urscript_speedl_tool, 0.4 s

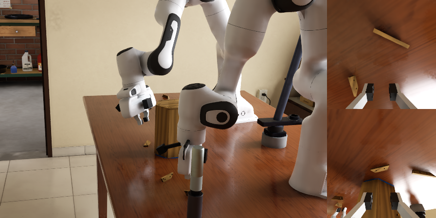R -64 529 1576, 27 95 -13, 48 -2 88, 30. L 100 578 1217, 0 100 0, 26 0 97, 26. Camera 626, 1 29 96, 100 -3 0

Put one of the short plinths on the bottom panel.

speedl(in_tool([-0.023, 0.035, 0.094, -0.09, -0.03, -0.38]), a=5) # right
rq_move(159) # right
speedl(in_tool([0.000, 0.000, 0.000, 0.00, 0.00, 0.00]), a=5) # left
rq_move(174) # left
